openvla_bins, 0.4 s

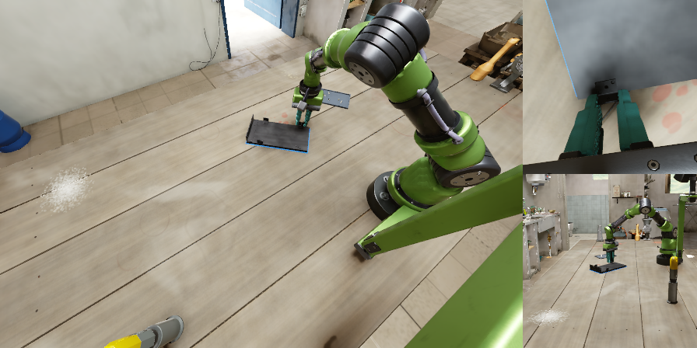R 154 -202 713, 0 53 85, -98 -18 10, 20. Camera 531, 0 -52 -85

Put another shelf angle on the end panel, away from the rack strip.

129 129 130 128 128 128 33
